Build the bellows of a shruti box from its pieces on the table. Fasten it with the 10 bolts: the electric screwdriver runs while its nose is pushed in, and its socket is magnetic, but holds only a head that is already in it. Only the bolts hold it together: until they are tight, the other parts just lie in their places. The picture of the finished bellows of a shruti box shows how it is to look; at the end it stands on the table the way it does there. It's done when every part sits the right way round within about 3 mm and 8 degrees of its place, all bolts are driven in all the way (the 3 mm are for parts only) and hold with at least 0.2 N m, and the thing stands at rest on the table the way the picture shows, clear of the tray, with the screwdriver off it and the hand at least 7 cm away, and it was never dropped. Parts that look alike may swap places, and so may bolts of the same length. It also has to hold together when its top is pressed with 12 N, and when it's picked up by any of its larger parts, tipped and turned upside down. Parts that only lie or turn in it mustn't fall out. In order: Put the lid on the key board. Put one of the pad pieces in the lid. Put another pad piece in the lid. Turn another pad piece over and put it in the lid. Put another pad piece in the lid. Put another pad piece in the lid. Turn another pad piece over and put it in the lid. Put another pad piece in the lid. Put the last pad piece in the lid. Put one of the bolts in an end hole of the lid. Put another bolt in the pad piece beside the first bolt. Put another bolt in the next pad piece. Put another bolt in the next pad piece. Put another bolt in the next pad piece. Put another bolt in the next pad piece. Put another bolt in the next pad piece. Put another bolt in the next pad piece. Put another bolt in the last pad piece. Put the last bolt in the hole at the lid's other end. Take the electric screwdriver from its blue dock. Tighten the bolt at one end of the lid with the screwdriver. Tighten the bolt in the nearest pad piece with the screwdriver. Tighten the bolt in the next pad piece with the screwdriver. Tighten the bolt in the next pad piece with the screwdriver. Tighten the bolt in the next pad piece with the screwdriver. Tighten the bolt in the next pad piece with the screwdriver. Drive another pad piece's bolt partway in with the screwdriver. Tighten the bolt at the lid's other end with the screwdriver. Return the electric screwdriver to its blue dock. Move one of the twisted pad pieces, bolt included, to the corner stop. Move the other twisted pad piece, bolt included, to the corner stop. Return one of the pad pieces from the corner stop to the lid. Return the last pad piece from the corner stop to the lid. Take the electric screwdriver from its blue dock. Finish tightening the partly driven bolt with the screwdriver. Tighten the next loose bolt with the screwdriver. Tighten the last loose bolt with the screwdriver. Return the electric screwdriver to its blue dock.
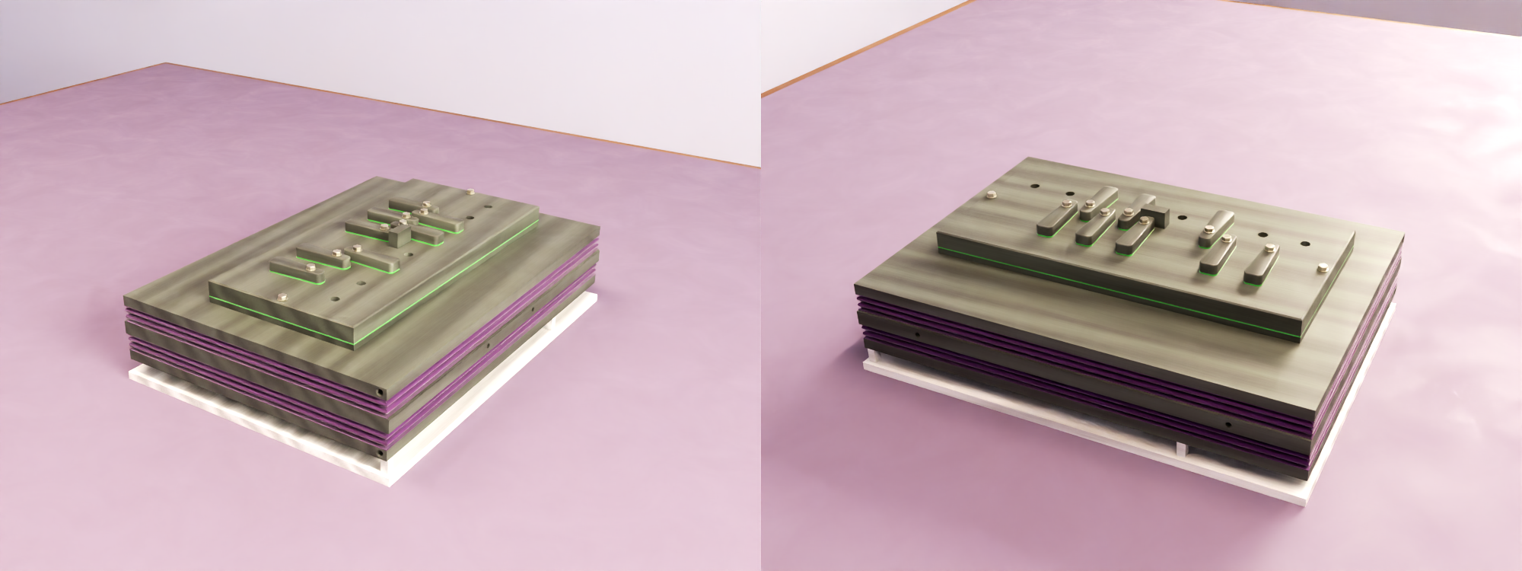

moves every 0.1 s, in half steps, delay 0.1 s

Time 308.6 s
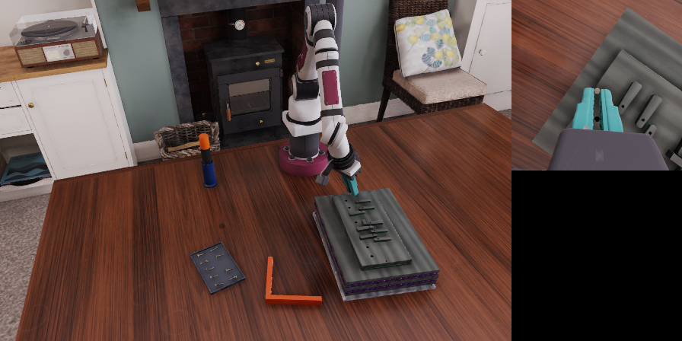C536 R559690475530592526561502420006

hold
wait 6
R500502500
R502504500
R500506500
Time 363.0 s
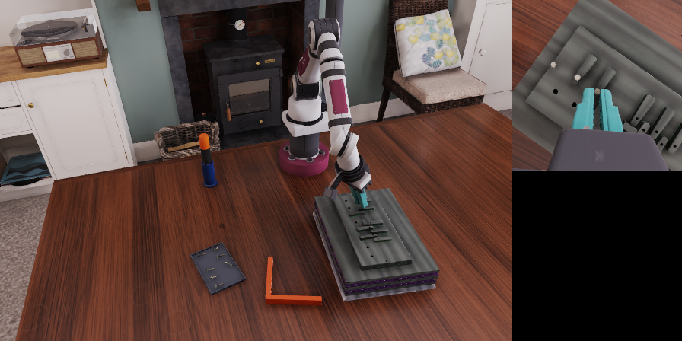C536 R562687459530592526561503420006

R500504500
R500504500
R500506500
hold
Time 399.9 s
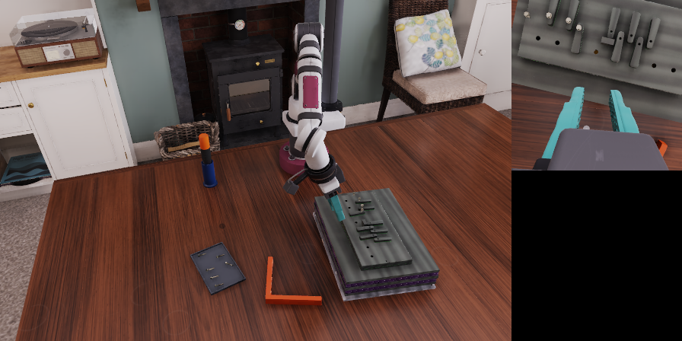C536 R538679439530595510516505401028

R413506449500554510500
R414514453500554510505
R414520457500554510500
R411526459499552508505
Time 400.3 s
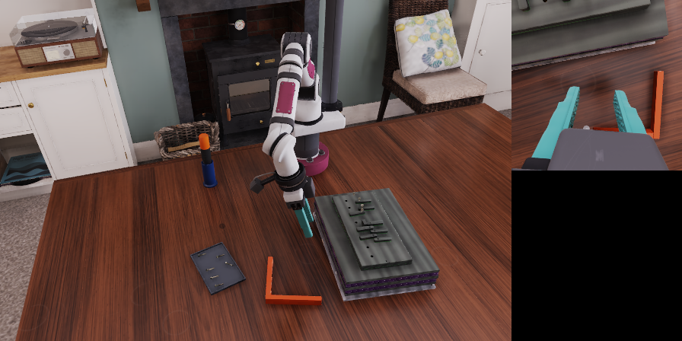C536 R520681428525597499475506403038

R409530462499552506500
R409536463499550506504
R408542466497548507500
R408548468497548507505
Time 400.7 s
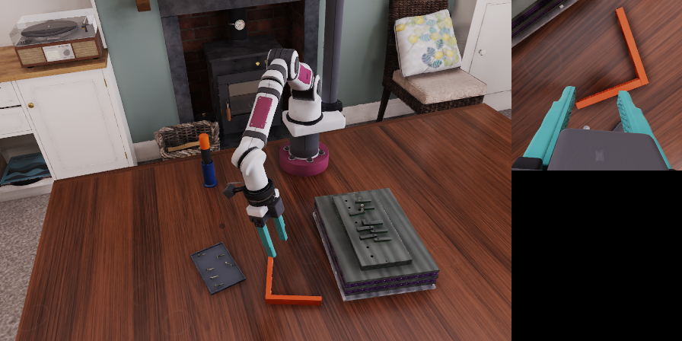C536 R500689420520597491442505419047

R408550470497548507500
R413552473497544507503
R422552478497540505500
R438548481497532505500
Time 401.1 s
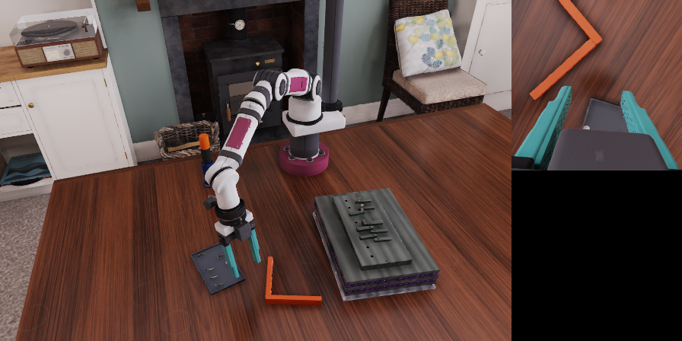C536 R480701414513598484417502445055

R457540484497524505500
R472532488496514503500
R487520494498506502500
R495512497498502502504
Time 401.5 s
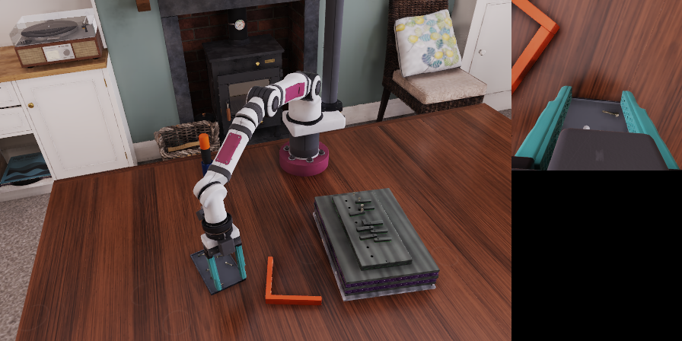C536 R475707412510598482412500452055

hold
R500502500
hold
R500500500500500500497
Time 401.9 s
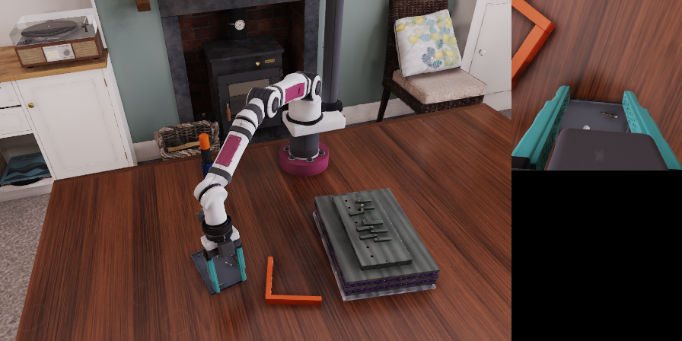C536 R475707412509598482412500453059

hold
hold
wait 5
R502502500
R502506500
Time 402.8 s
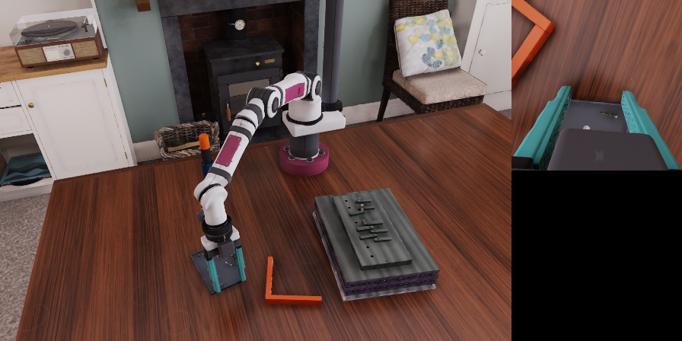C536 R475708412509598482412500453056

R500512500
R500518500
R500520500
R498518500
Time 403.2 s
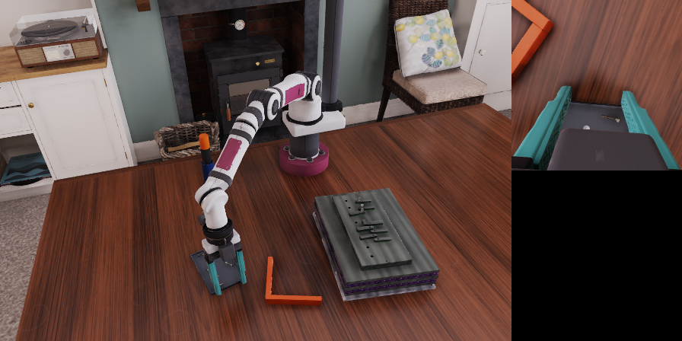C536 R475711412510598482412500453056

R498512502
R497508505
R495502507
R496500511
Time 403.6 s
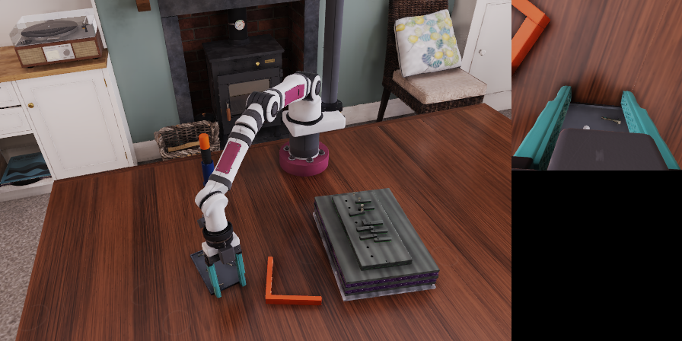C536 R474713413509598481412500453056

R492500515
R489500522
R488502526
R486504526
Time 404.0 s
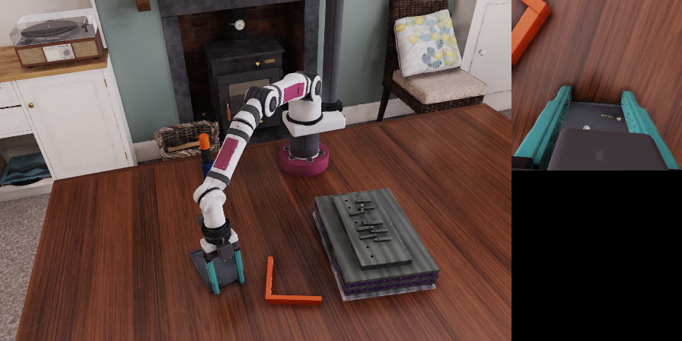C536 R473712416510598480412499453056

R484506529504500499500
R484506529
R484506529
R486506526
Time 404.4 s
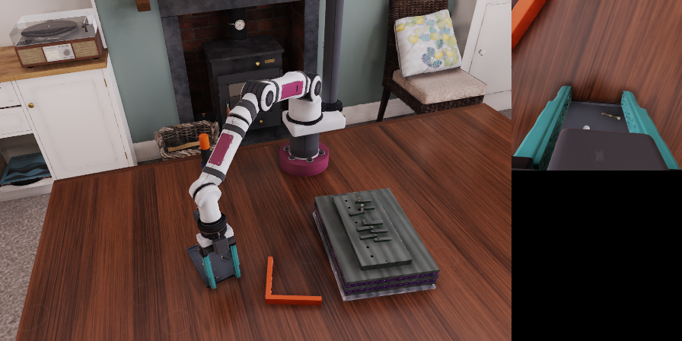C536 R470712420511597480412500453056

R489504520
R492504515
R494502513
R496500513
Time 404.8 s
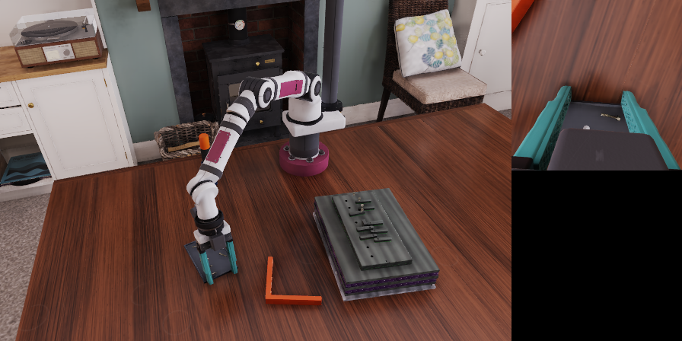C536 R469712423510598481412500453056

R496494511
R497488509
R499478506
R502472502
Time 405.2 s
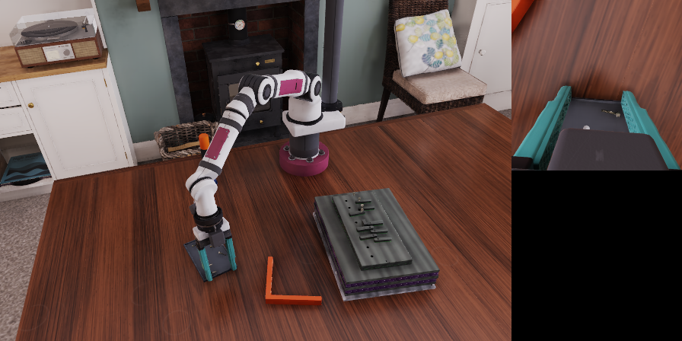C536 R468709424510598482412500453056

R502474498
R500482498
R500490500
hold
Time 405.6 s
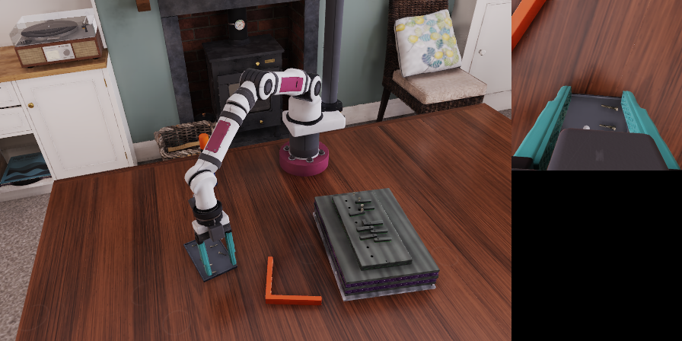C536 R469706424510598482412500453056

hold
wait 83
R498496500500504500500
R494492501502510500500
R488492502506522497500
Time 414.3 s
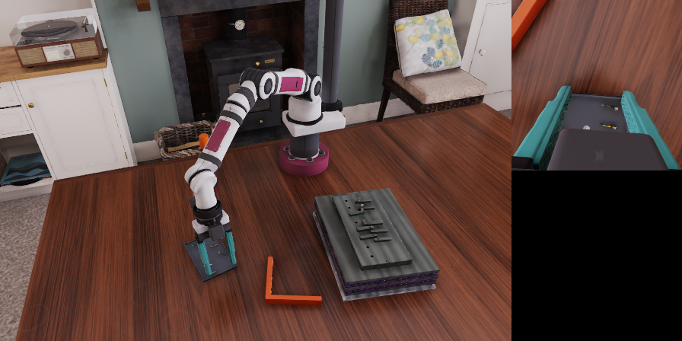C536 R468705424510598482411500455056

R481492505507536495500
R471490511509550495500
R466488515513562494500
R462490518514568496500
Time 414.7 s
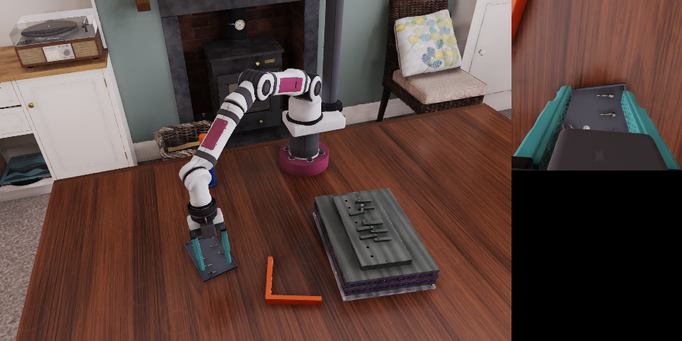C536 R463703425508599485401506484056

R460494518514570498500
R462498518512570498500
R465502520512570498500
R465504520510570500500
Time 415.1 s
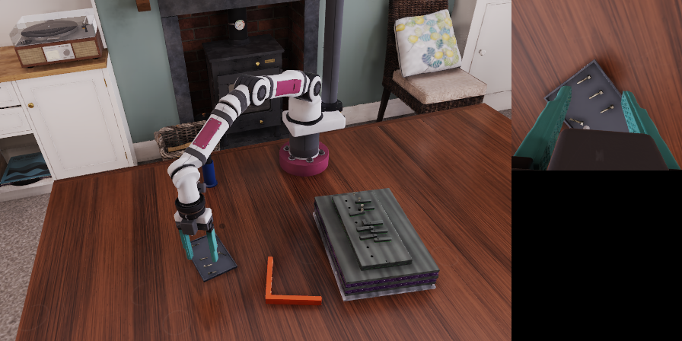C536 R455702429505600492407507537056

R464506518510570500500
R468508513508564501500
R471512511509556503500
R479516509507542503500
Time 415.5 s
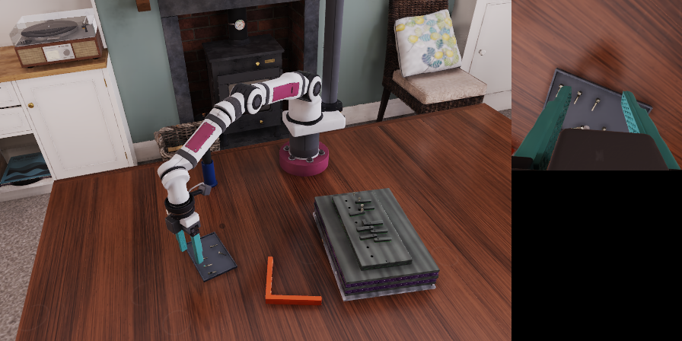C536 R447703433502600497436503577056

R487518506502530502500
R492516503500516502500
R498512500
R500506500
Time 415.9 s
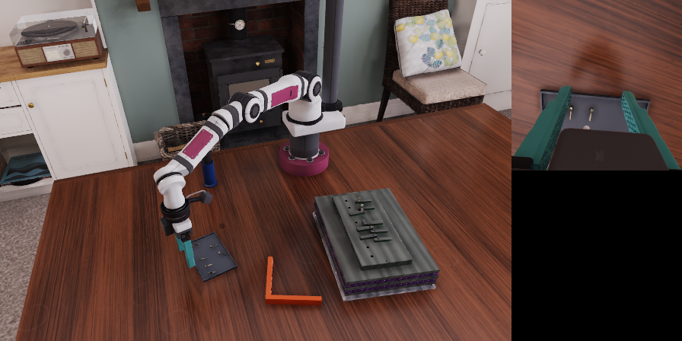C536 R445707434500600500452500588056

hold
hold
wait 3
R500502500
R500506500
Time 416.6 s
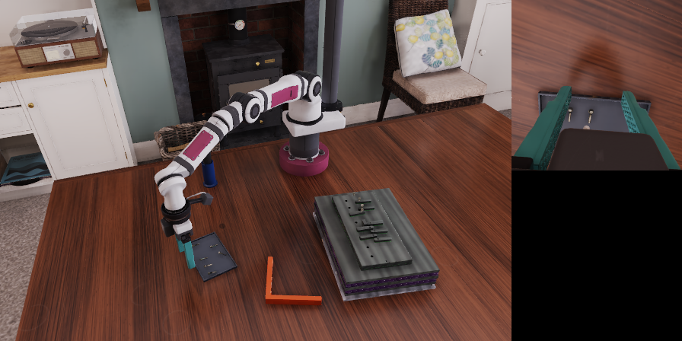C536 R445707434500600499452500588056

R500510500
R500514500
R500520500
R502522500
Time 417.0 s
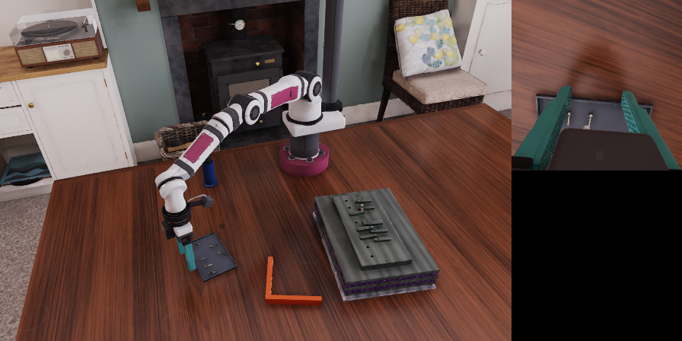C536 R445711434500600500452500588056

R504518499
R504512501
R505506503
R507502505
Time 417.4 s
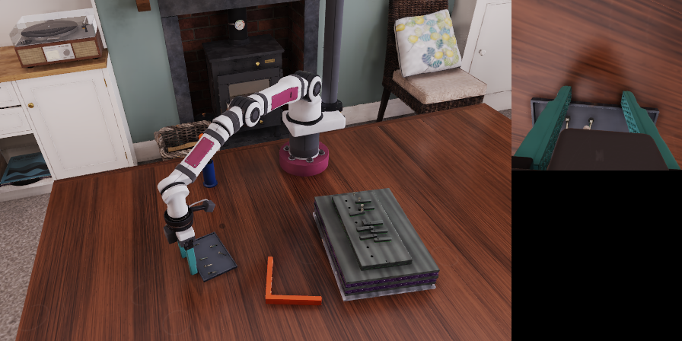C536 R445713435500600499452501588056

R511500504
R515500508
R522502511
R524502512
